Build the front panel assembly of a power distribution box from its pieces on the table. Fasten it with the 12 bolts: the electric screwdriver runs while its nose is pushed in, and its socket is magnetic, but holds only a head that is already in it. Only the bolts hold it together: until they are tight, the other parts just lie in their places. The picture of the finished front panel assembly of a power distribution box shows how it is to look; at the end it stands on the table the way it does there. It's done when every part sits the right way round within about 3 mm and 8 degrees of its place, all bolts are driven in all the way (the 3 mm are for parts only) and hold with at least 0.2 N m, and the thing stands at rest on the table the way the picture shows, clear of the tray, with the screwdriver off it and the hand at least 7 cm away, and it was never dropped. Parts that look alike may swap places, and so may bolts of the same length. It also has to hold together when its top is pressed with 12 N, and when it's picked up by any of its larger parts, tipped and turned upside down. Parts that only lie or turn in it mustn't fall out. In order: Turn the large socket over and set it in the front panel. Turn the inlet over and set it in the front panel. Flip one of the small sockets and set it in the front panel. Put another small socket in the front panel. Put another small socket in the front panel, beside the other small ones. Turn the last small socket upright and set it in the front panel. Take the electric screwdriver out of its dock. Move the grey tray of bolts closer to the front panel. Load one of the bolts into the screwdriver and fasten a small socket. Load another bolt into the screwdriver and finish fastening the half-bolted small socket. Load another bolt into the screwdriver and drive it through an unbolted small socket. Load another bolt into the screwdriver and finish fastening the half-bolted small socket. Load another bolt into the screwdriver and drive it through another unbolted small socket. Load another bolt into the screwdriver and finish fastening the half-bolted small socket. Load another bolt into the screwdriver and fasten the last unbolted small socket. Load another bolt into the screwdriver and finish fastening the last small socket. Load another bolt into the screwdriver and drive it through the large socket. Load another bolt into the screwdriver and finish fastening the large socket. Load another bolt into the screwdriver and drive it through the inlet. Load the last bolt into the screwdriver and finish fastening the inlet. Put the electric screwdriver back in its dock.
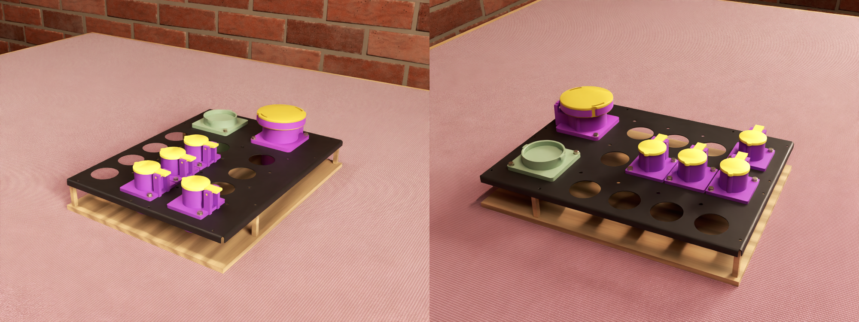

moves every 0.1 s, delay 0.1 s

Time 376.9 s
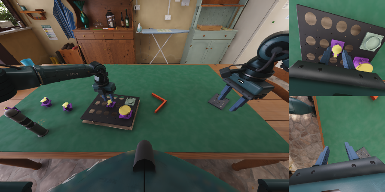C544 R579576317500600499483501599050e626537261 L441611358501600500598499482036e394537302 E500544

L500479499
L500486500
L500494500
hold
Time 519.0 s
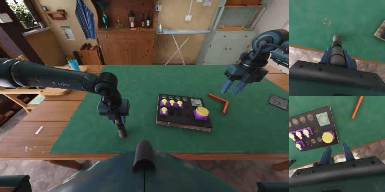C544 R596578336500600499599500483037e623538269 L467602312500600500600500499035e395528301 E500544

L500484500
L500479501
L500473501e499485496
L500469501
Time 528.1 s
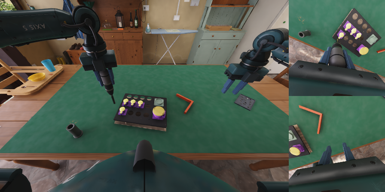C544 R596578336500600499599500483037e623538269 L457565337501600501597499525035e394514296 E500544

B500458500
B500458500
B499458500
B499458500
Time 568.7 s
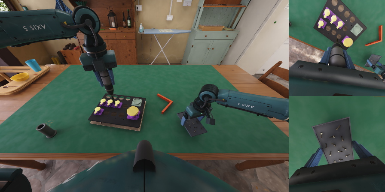C544 R561623324501600499403501475096e617552278 L457566337501600501597499525035e393514295 E500544

B500508500
B500504500
hold
hold
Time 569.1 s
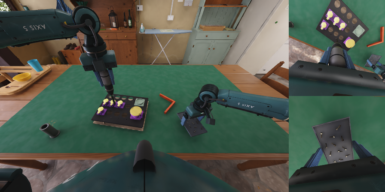C544 R561623324501600499403501475096e618552278 L457566337501600501597499525035e394514295 E500544

hold
hold
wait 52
R500499500
R500501500
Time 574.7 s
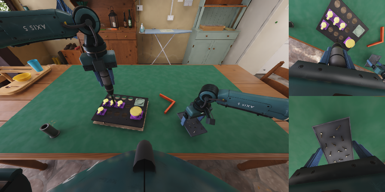C544 R561623324501600499403501475096e618552278 L457566337501600501597499525035e394514295 E500544

R501505499
R501508499
R501512499
R500513500
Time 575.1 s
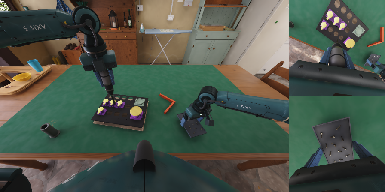C544 R561627324501600499403501475096e617554278 L457566337501600501597499525035e393514295 E500544

R500512500
R500509500
R500505499
R500502499
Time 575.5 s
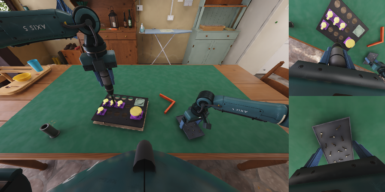C544 R562633324501600499403501475096e617556278 L457566337501600501597499525035e394514295 E500544

R500500499
R500498500
hold
hold
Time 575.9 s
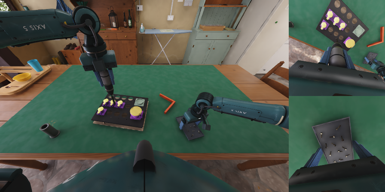C544 R562634324501600499403501475096e617556278 L457566337501600501597499525035e393514295 E500544

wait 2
R500498500
R500499500
R500500500
R500499500
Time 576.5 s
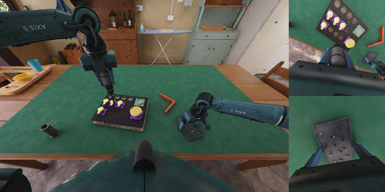C544 R562635324501600499403501475096e616557278 L457566337501600501597499525035e394514295 E500544

R499499499
R499499499
R500500499
R500497500
hold
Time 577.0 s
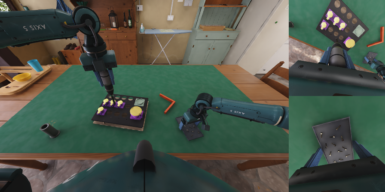C544 R561635324501600499403501475096e616557278 L457566337501600501597499525035e394514295 E500544

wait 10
R500497499500500500514
R500499499
R500500499
hold
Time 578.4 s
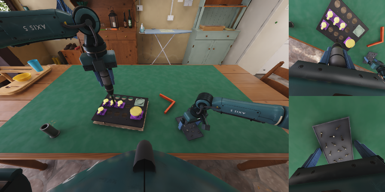C544 R562635324501600500403500475110e617557279 L457566337501600501597499525035e394514296 E500544

hold
R500499499
R501497500
R501495500500501500500
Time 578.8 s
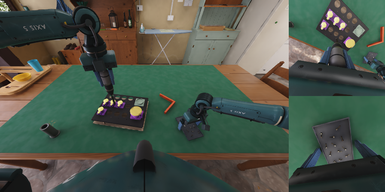C544 R562634324501600499403500475110e617557278 L457566337501600501597499525035e394514296 E500544

R501493500500502500500
R501491501500505500500
R502490501500508500460
R502489502500511500460
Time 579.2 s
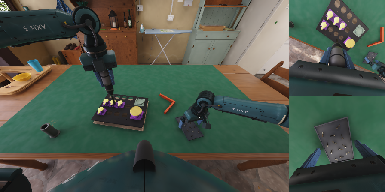C544 R562631325501600499402501482109e617555278 L457566337501600501597499525035e394514296 E500544

R503489502500515500460
R504489503500520500460
R505490503500523500460
R505491503500526500460
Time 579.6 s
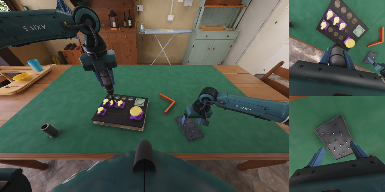C544 R564626326501600499400501509073e618554277 L457566337501600501597499525035e394514296 E500544

R505492502500527500460
R505492502500527500460
R505492503500527500460
R505492503500527500463
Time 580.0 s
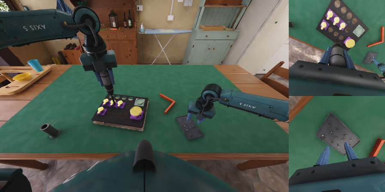C544 R566623327500600499412501547037e619554276 L457566337501600501597499525035e394514296 E500544

R506492503500528500500
R506493503500526500500
R505494502500523500500
R503495502500519500500
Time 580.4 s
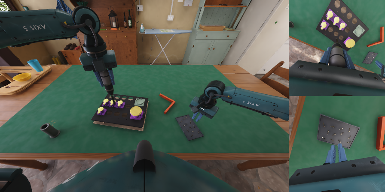C544 R568620328500600499435501576009e620553275 L457566337501600501597499525035e394514296 E500544

R502495502500515500500
R502497502500511499500
R501498501500508499500
R500499500500504500500
